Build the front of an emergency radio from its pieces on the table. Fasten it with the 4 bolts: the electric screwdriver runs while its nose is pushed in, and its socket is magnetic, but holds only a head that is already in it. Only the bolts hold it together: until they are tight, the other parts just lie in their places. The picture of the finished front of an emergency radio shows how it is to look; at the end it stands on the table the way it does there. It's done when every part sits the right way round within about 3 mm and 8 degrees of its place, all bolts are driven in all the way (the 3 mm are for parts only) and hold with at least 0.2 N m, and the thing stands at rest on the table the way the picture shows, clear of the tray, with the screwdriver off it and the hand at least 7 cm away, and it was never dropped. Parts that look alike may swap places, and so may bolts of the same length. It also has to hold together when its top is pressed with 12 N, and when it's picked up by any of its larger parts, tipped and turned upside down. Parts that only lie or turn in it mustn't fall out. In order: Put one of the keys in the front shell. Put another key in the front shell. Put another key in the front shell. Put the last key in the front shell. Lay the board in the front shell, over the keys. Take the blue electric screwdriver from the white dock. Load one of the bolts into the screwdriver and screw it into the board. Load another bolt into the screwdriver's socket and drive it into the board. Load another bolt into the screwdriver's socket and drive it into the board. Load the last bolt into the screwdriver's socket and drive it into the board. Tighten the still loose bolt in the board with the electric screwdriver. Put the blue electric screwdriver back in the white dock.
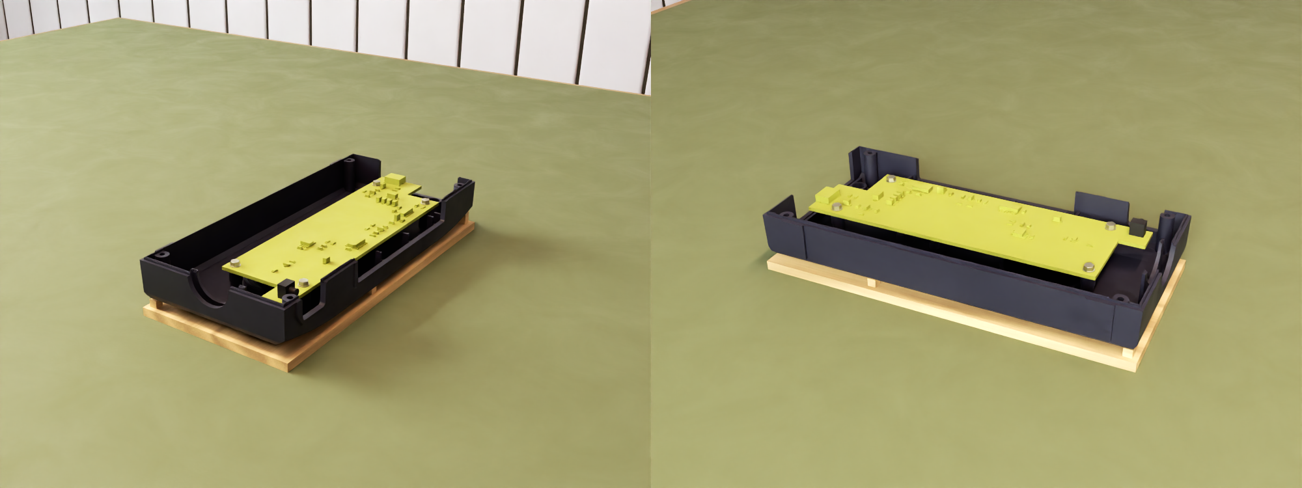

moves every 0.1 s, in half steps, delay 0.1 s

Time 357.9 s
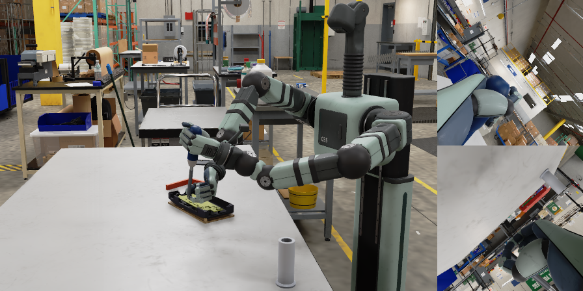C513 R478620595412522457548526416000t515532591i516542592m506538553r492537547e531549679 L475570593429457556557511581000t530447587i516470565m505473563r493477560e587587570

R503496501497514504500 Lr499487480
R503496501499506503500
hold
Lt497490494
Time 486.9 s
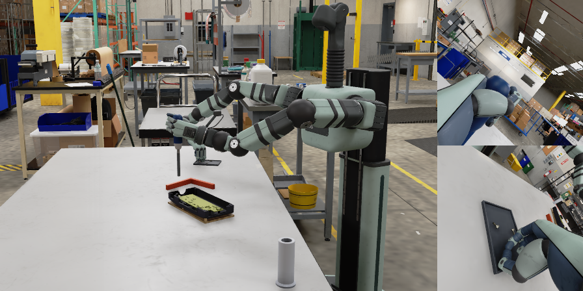C513 R478652819504600493549491413000t514532590i516543592m505537555r492536549e521569822 L457578679430480569566521572000t531447587i516470565m505473563r493477560e565568645

hold
Rt500498500i499502501
Li501493477
Rt500496501i499503501
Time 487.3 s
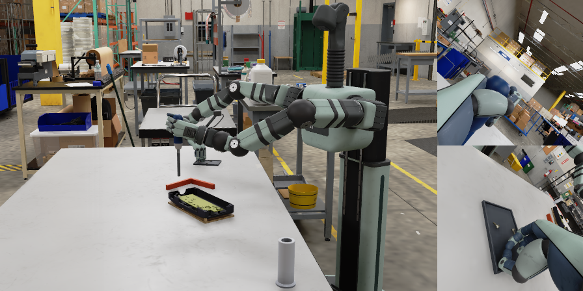C513 R478652819504600493549492413000t514532589i516544592m505537555r492535550e521569822 L457578679430480569566521572000t531447587i516470565m505473563r493477560e564568645

Rt500495501
Ri499504501
Rt500494501 Lr498487480
hold
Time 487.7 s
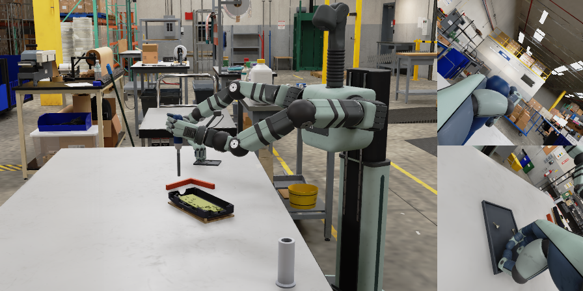C513 R478652819504600493549492413000t514532589i516545592m505537555r492535550e521569822 L457578679430480569566521572000t531447587i517471565m505473563r493477560e564568645

Rt501493502i500502501
Rt500498503i500499500m500500507r500499506
Rt500501503i501496500
Ri501495499r500499505
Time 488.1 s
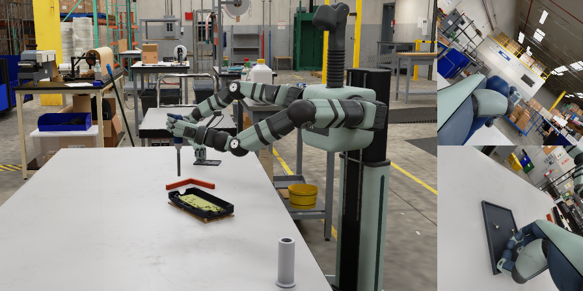C513 R478652819504600493549492413000t515530588i515547592m505536556r492535551e521569822 L457578679430480569566521572000t531447587i517471565m505473563r493477559e564568645

Rt499503501 Lt498490494
Rt499504500m500500501 Li500493477
Rt500501499
Rt500503498i500496498m500500499r500500498
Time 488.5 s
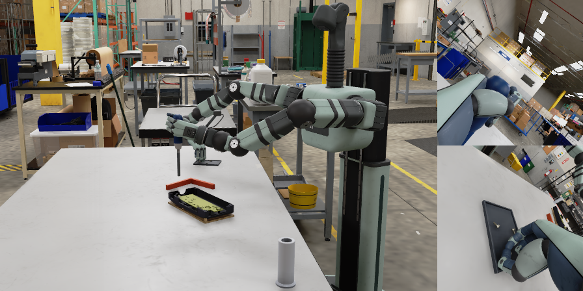C513 R478652819504600493549492413000t515533590i516543592m505537562r492534555e521569822 L457578679431480569566521572000t531447587i517471565m505473563r493477559e564568645

R505502497m500500497 Lt498490493
R505498497r500500497
R504494500m500500497 Lr499487480
R504490500m500500497r500500498
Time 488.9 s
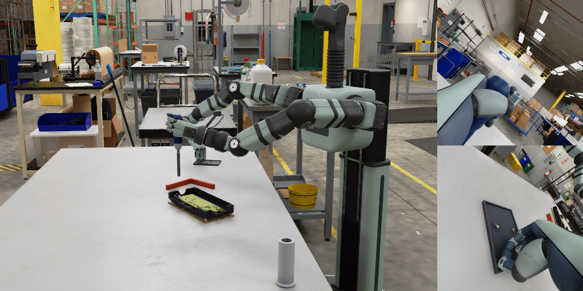C513 R478652819504600493549492413000t515532590i516543592m505537560r492534553e521569822 L456578679430480569566521572000t531447587i516470565m505473563r493477559e564568645

R504484498r500500498
R505482497m500500497r500500498
R505486497r500500498
R504490498m500500498r500501498
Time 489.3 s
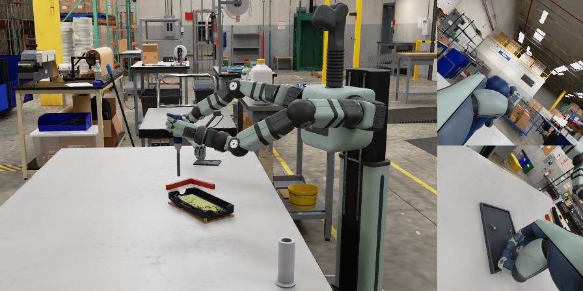C513 R478650819504600493549491413000t515532590i516543592m506537557r492534551e521567822 L456578679430480569566521572000t531447586i516470565m505473563r493477559e565568645

R504492500m500501498
hold
Rr500501499
hold
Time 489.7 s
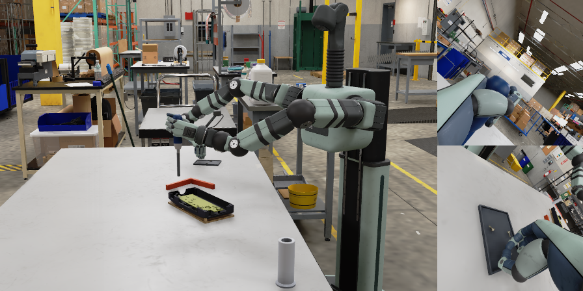C513 R478648819504600493549491413000t515532590i516543592m506538554r492535549e522566822 L456578679430480569566521572000t531447586i516470565m505473563r493477559e565568645

R504498498 Lm501491480
Rt500505498i501495497
R504494498t501508496i502492495 Li501493477
R504490498t501510495i502491494r500500499 Lt497490494
R504486498t501511494i502490493m500500499
R504484498 Lm500491480
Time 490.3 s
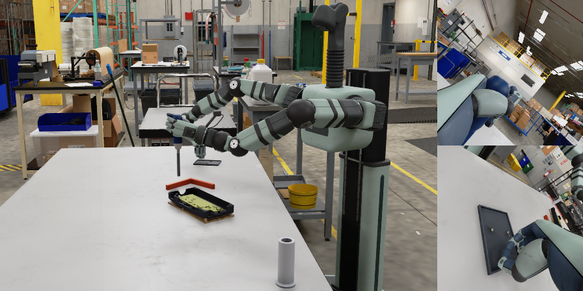C513 R478648819504600492549491413000t515532590i516543592m506538554r492536548e522566822 L456578679430480569566521572000t531447586i517471565m505473563r493477559e565568645

R504488498 Lr500487480
Rr500501499
hold
hold
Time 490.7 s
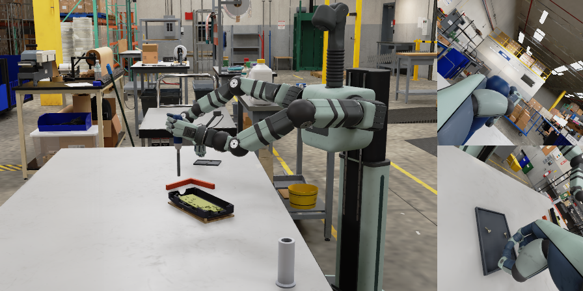C513 R478646819504600493549491413000t515533590i516543592m506538553r492536547e522565822 L456578679430480569566521572000t531447587i517471565m505473563r493477560e565568645

hold
Lr499487480
Li500493477
hold
hold
Lr498487480
hold
hold
hold
hold
hold
hold
hold
hold
hold
Lt498490494
Lm500491480
hold
hold
hold
Lt498490493
Lr499487481
hold
hold
Li501493477
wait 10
Li500493477
Lt497490494
hold
hold
Rt502510494
hold
hold
hold
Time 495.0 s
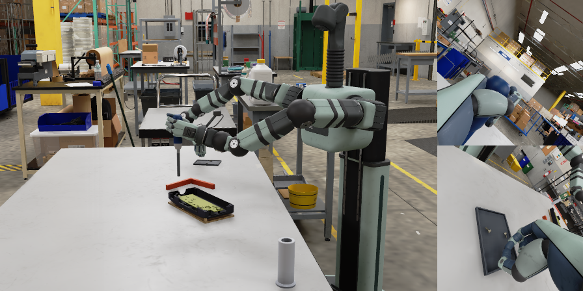C513 R478646819504600493549491413000t515533590i516543592m506538553r492537547e522565822 L456578679430480569566521572000t530447587i516470565m505473563r493477560e565568645

Lr500487480
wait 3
Lr499487480
L503494501500500500500
L502492504503500501500
R504496500 L500488504
R504494500 L500490504503498501500
R506490499 L499486507503498501500
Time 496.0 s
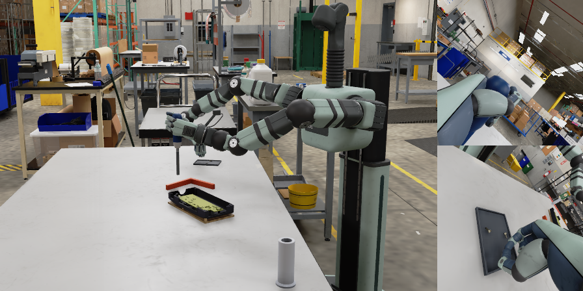C513 R478646819504600493549491413000t515533590i516543592m506538553r492537547e522565822 L456577680431479569565521573000t530447587i516470565m505473563r493477560e564568645

R505484497 L497482512505498502500r498487480
R504478489499500503500 L494476516506498504500i501493477
R505476478496500506500 L494478519506498504500
R502470459495500512500 L494476521509496505500
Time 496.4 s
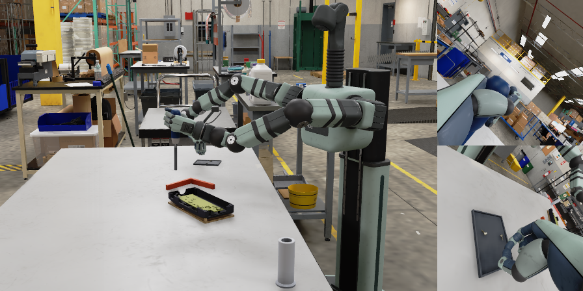C513 R478643818503600492549491413000t515533590i516543592m506538553r492537547e523562823 L454573683430474567564519575000t530447587i516471565m505473563r493477559e563568647

R502466441493502517500 L494474523509496505500
R503464425490502520500 L492474524509496505500
R502466417488502521500e528468517 L489472523510494506500m501491480
R500468413487502524500 L489478523510496506500
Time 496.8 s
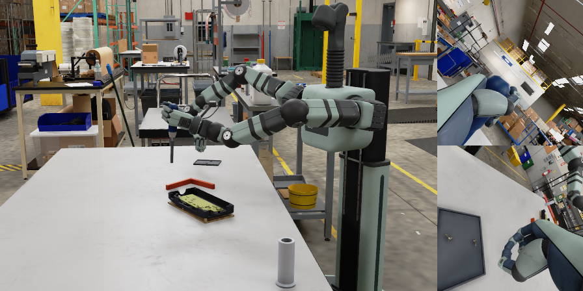C513 R477636804490599486549492413000t515533590i516543592m506538553r492537547e527552824 L452568687429467562561516578000t531447587i517471565m505473563r493477559e561569652

R498470414487502524500 L491486522509496505500
R499472416487502524500 L496494520508496503500t498490494
R501470415488502526500 L497492517508496503500
R502472412488502526500 L498496514506498504500
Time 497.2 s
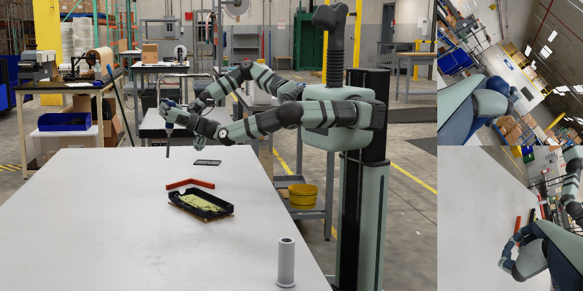C513 R475631786473593477549494413000t515533590i516543592m506538553r492537547e533548828 L449566692429460558558513580000t531447587i517471565m505473563r493477559e558571658

R502476412487502524500 L500504509m500491480
R499478416487500524500 L502510504i500493477
R499480416487500524500 L501510502500498500500t498490493r499487481
R499480416487502524500 L503510501
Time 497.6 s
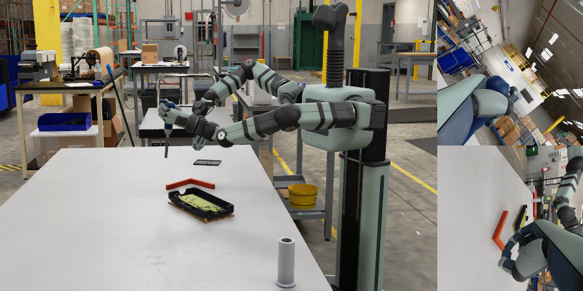C513 R474625767456585470550495413000t515533590i516543592m506538553r492537547e535548830 L448567694429458556557512581000t531447587i516471565m505473563r493477559e557574661

R497480417488502526500 L504506503500500500500
R497480417488502526500 L504504500
R497482417488500526500 L504502500
R496484415487500524500 L504502498
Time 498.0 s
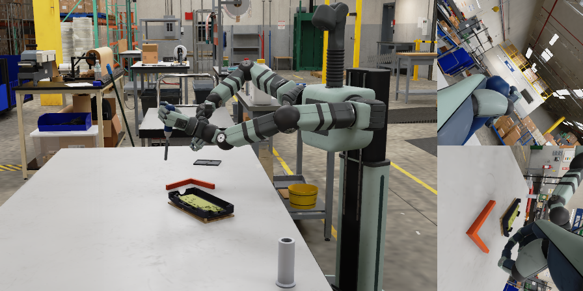C513 R472621748441572464549497413000t515533590i516543592m506538553r492537547e532548827 L448569694429458556557511581000t531447586i516471565m505473563r493477560e556576663

R496482415485500525500t501511494
R496484415486502527500
R496486415488502526500
R498488414487500524500
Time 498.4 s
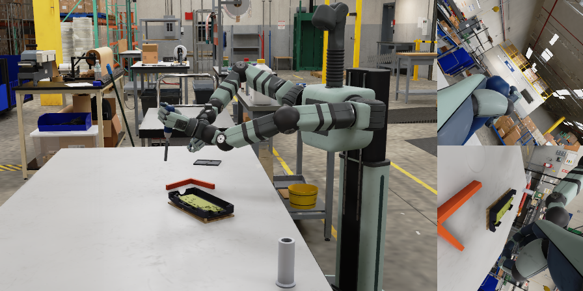C513 R470618730429556459549498413000t515533590i516543592m506538553r492537547e525549820 L448570694429458556557511581000t531447586i516471565m505473563r493477560e556576663

R498490414487500524500e459520444
R498492419488500526500 Lt497490494
R500494422489500523500i502490494
R501496428490500520500
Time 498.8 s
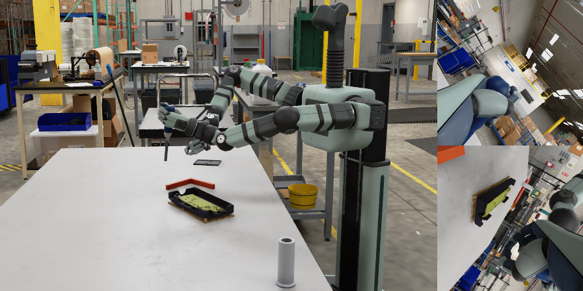C513 R468616712420539454549499413000t515533590i516543592m506538553r492537547e517552808 L448570694429458556557511581000t531447586i516471565m505473563r493477560e556576663

R501498437492500520500
R500498451492500515500
R499498467494500510500 Lr500487480
R500498482
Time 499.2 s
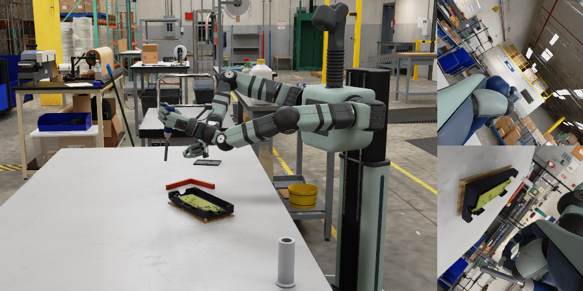C513 R468615699416527453549500413000t515533591i516543592m506538553r492537547e511556796 L448570694429458556557511581000t531447587i516470565m505473563r493477560e556576663

R503498492499500503500
hold
hold
Li501493477r499487480
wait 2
R503498501501500502500
hold
Lr498487480
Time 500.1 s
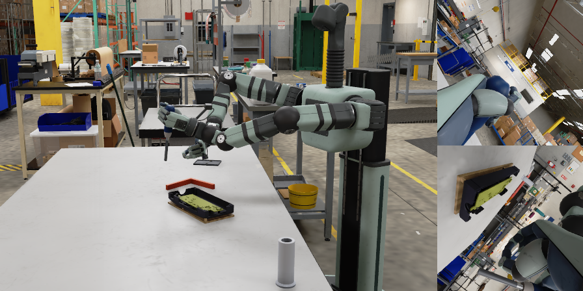C513 R467615698416524452549500413000t515533591i516543592m506538553r492537547e510557794 L448570694429458556557511581000t531447587i517471565m505473563r493477560e556576663

hold
hold
hold
hold
hold
Li500493477
hold
hold
hold
hold
hold
hold
hold
Lt498490494m500491481r499487481
hold
hold
hold
hold
Lt498490493
hold
hold
hold
Li501493477
hold
Lr500487480
hold
hold
hold
hold
Lr499487480
hold
hold
Lt497490494i500493477
hold
Lr498487480
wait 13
Lr499487481
R504498498
R504500498
R502504499
R502510499
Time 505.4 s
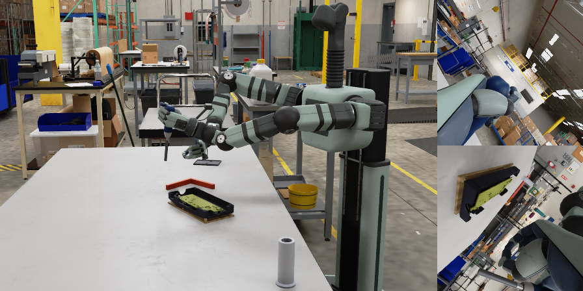C513 R467616698415524452549500413000t515533591i516543592m506538553r492537547e510558794 L448570694429458556557511581000t531447587i516470565m504473563r493477560e556576663

R502520499 Li501493477
R502528499
R497528499500496500500
R490524498500492500500
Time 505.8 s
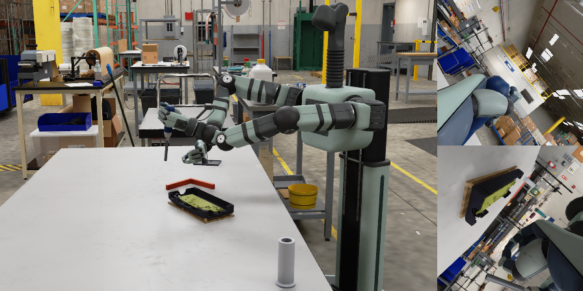C513 R467621698416524452549500413000t515533591i516543592m506538553r492537547e509560792 L448570694429458556557511581000t531447587i517471565m504473563r493477560e556576663

R479516499500488500500
R471508496500482500500
R464504495500480500500
R460500495500478500500 Lr500487480
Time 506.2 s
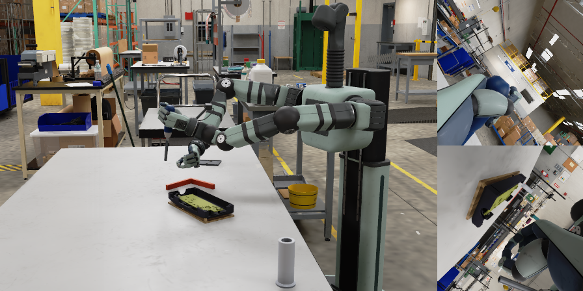C513 R462624697421525443559500419000t515533591i516543592m506538553r492537547e508564790 L448570694429458556557511581000t531447587i517471565m504473563r493477560e556576663

R462498496500478500500
R467494496500480500500 Lm501491480
R474492497500486500500
R483492497500490500500
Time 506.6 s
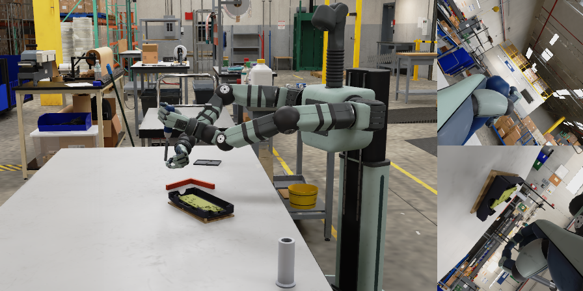C513 R453624696431525432570500429000t515533591i516543592m506538553r492537547e507570786 L448570694429458556557511581000t531447587i517471565m505473563r493477560e556576663

R493492499 Lr499487480
R498494501 Li500493477
R503494501
hold
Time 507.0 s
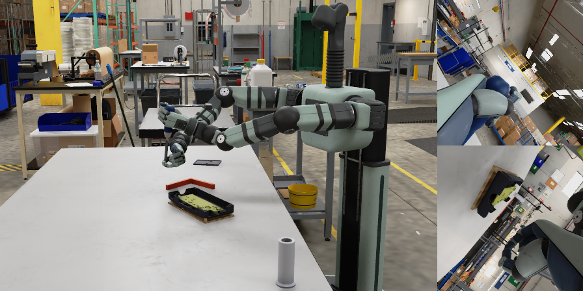C513 R451623696433525430572500431000t515533591i516543592m506538553r492537547e506572784 L448570694429458556557511581000t531447587i516471565m505473563r493477560e556576663

R504496498 Lr498487480
hold
Lm500491480
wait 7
Rt501511493
hold
hold
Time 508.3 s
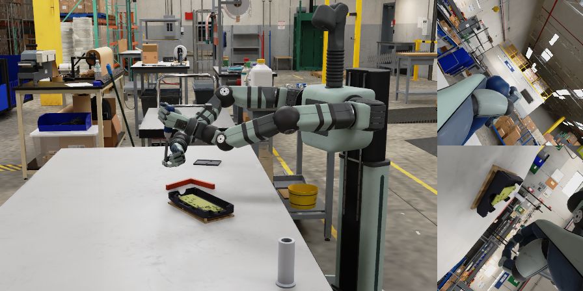C513 R451623695433525430572500431000t515533591i516543592m506538553r492537547e506572784 L448570694429458556557511581000t531447587i516471565m505473563r493477559e556576663

Lr499487481
R503496501 Lt498490494
R504494503
R502492504
R502490504
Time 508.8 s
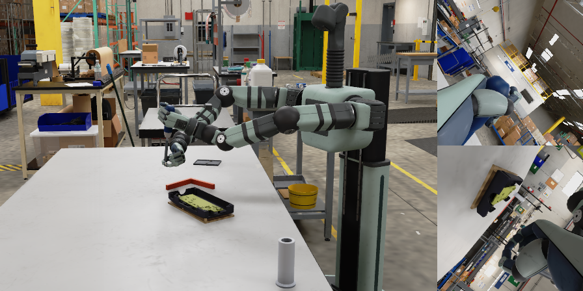C513 R451622696433525430572500431000t515533591i516543592m506538553r492537547e506572785 L448570694429458556557511581000t531447587i516471565m505473563r493477560e556576663

R501488502
R502490504 Lt498490493m500491481
R502492504 Li501493477
R503494501
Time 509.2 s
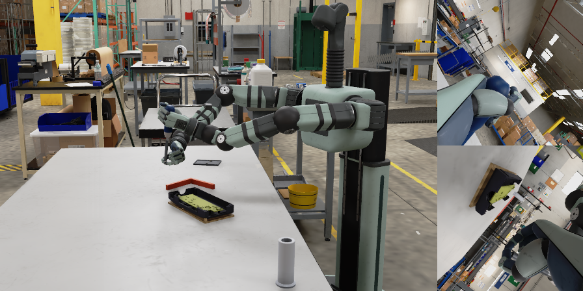C513 R451621696433525430572500431000t515533591i516543592m506538553r492537547e507571785 L448570694429458556557511581000t531447587i516471565m505473563r493477560e556576663

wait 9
Lt497490494i500493477
Lr500487480
R504496500
R505496497
hold
R506496495 Lr499487480
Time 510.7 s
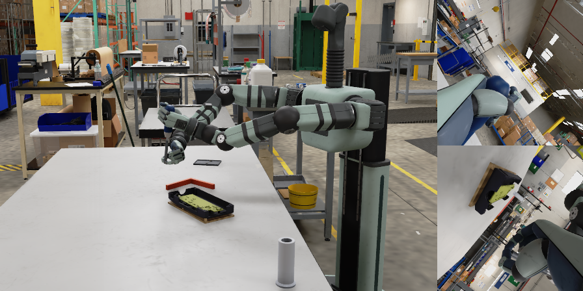C513 R451620697433525430572500431000t515533591i516543592m506538553r492537547e507570785 L448570694429458556557511581000t531447587i516471565m505473563r493477560e556576663

hold
R507494496
hold
R505496497
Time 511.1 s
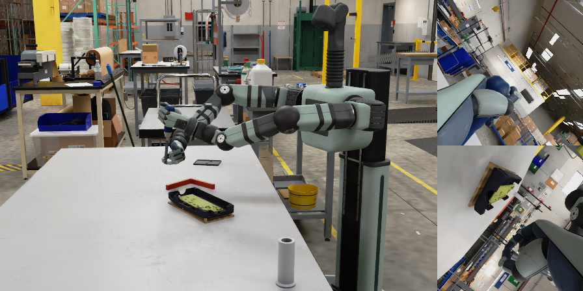C513 R451620696433525430572500431000t515533591i516542592m506538553r492537547e507570785 L448570694429458556557511581000t531447587i516470565m505473563r493477560e556576663

L504498500501500502500
R504496498 Lr498487480
hold
hold
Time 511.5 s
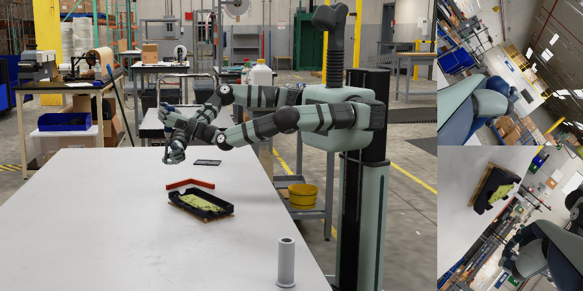C513 R451620696433525430572500431000t515533591i516542592m506538553r492537547e507570785 L448570694429458556557511581000t531447587i516471565m505473563r493477560e556576663

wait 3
R502496499
R502496499507500505500
R504496498517500512500e502480495
R504496500525500515500
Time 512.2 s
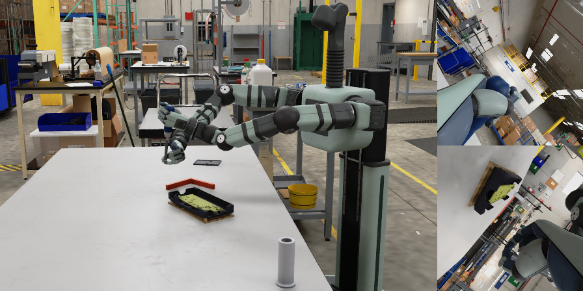C513 R451620696433525430572502431000t515533591i516542592m506538553r492537547e507569785 L448570694429458556557511581000t531447587i516471565m505473563r493477559e556576663

R504496500528500515500
R502494499530500512500
R503498501532500507500 Li501493477
R503498501525500510500
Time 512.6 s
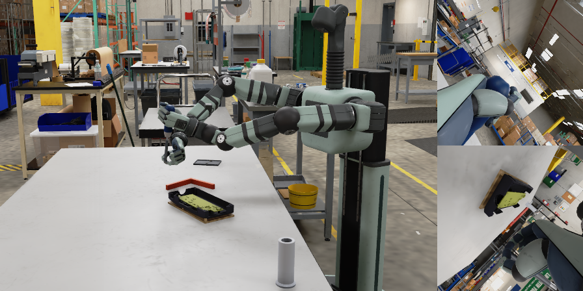C513 R451620696430531436571523434000t515533591i516542592m506538553r492537547e508559782 L448570694429458556557512581000t531447587i516471565m504473563r493477559e556576662

R503500501511498519500 Lr499487481
R504500500494498519500
R503500501480498510500
R503500501482498495500e488530503
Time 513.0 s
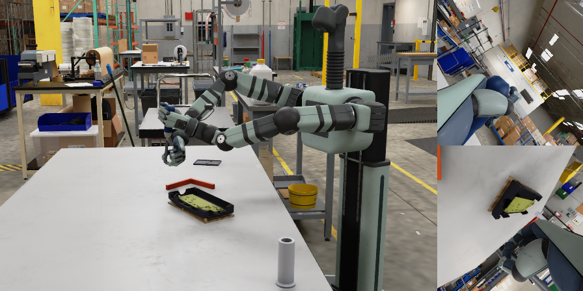C513 R451620696427529438568536437000t515533591i516542592m506538553r492537547e510555780 L448570694429458556557512581000t531447587i517471565m504473563r493477559e556577663

R503498501492500484500
R506496499499502485500
hold
R504498500501500497500
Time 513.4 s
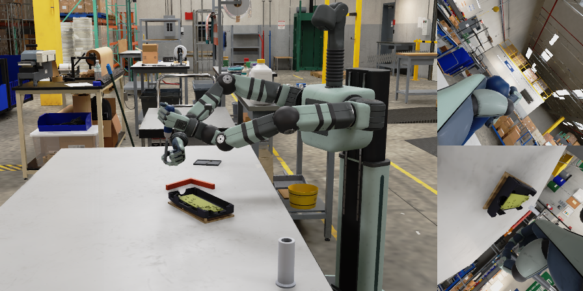C513 R451620696429530436571526434000t515533591i516542592m506538553r492537547e508558781 L448570694429458556557511581000t531447587i517471565m504473563r493477559e556576663

hold
hold
hold
R504498498t501508494i501493495
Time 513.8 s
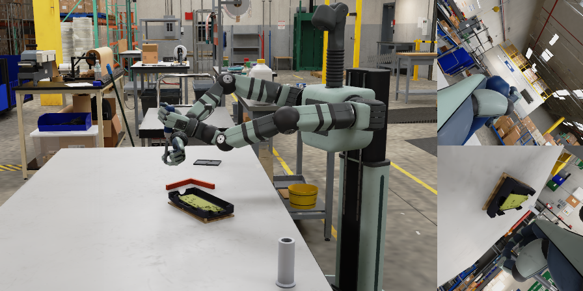C513 R451620696430531436571525434000t515533591i516542592m506538553r492537547e508558781 L448570694429457556557511581000t531447587i517471565m504473563r493477559e556576663

R504496498t501507496i501495497 Li500493477r500487481
Rt501505496i501496497
R504496498t501504497i499497498 Lt498490494
Rt501504498i500498499m500500501r500499501
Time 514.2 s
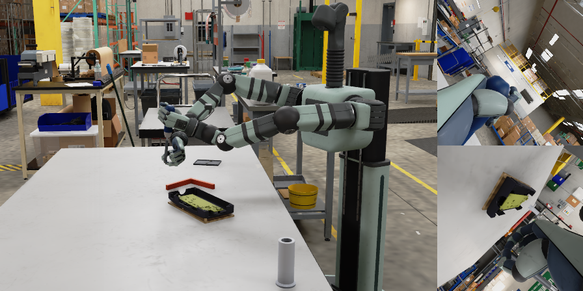C513 R451620696430531436571525434000t515532590i517542592m506538553r492537547e508558781 L448570694429458556557511581000t531447587i516471565m504473563r493477560e556576663

Ri499498499m500500502r500499502
R504498500t501503498i500499499r500499503
R503500501i500499499m500499503 Lm501491480r499487480
R503504501r500499502 Lt498490493
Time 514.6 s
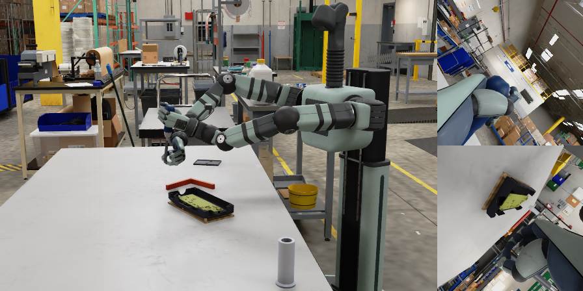C513 R451620696430531436571525434000t515532590i516543592m506538555r492535549e508558781 L448570694429458556557511581000t531447587i516471565m505473563r493477560e556576663

R504508503t500502499r500499502
R504508503m500500502
R501508502 Lr498487480
R501506502r500500501
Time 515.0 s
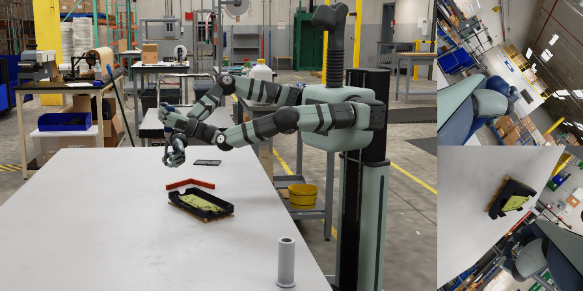C513 R451622696430531436571525434000t515533589i516542591m506537557r492534551e508559781 L448570694429457556557511581000t531447586i516471565m505473563r493477560e556576663

R503502501
hold
Rm500500501
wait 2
Li501493477m500491481
hold
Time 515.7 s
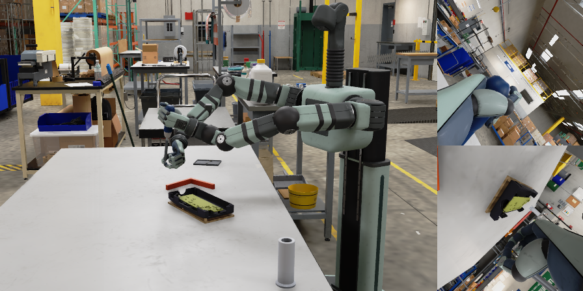C513 R451623697430531436571525434000t515533590i516542591m506537559r492534552e508560780 L448570694429457556557511581000t531447586i516471565m505473563r493477559e556576663

hold
hold
Lt497490494
hold
Lr499487481
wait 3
Li500493477
hold
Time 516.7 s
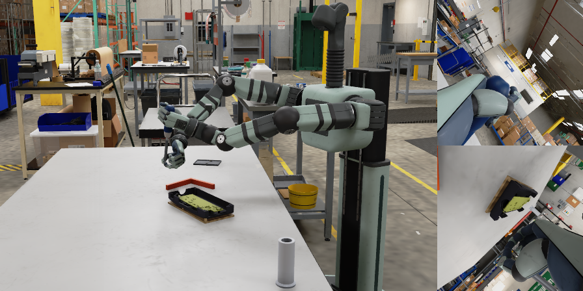C513 R451623697430531436571525434000t515533590i516542591m506537559r492534552e508560780 L448570694429457556557511581000t531447587i517471565m505473563r493477560e556576663

hold
hold
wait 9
Lm500491480
hold
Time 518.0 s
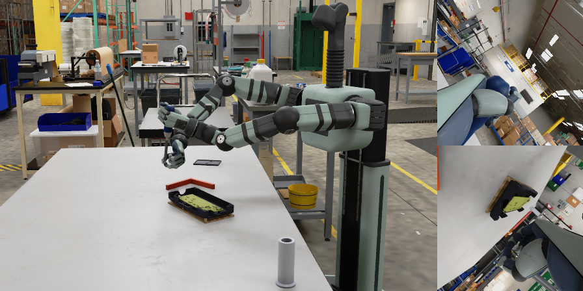C513 R451623697430531436571525434000t515533590i516542591m506537559r492534552e508560780 L448570694429457556557511581000t531447587i516471565m505473563r493477560e556576663

hold
hold
hold
hold
Li501493477
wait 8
Lr500487480
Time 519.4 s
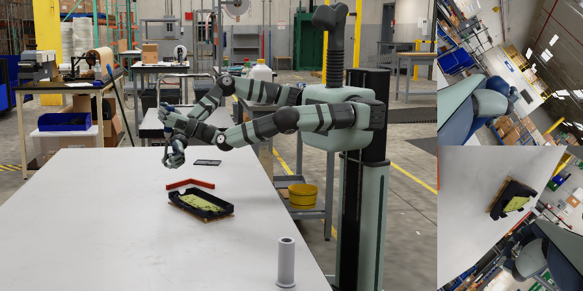C513 R451623697430531436571525434000t515533590i516542591m506537559r492534552e508560780 L448570694429457556557511581000t531447587i517471565m505473563r493477560e556576663

hold
hold
Li500493477m500491481
hold
Lr499487480
hold
Lt498490494
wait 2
Lr498487480
hold
Lt498490493
hold
